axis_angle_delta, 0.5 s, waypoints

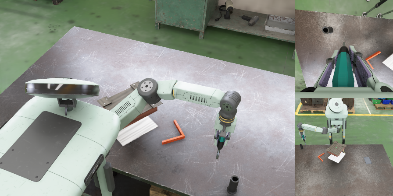R 480 -529 266, 0 1 -100, -8 100 1, 27. Base. Camera -530 -610 1448, 67 29 -69, 39 -92 -1

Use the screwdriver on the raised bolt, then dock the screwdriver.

position: -5.3 -10.2 -1.8; rotation: -0.05 -0.03 1.00 12.0; gripper: 0.0
base: 0.0 0.0 0.0
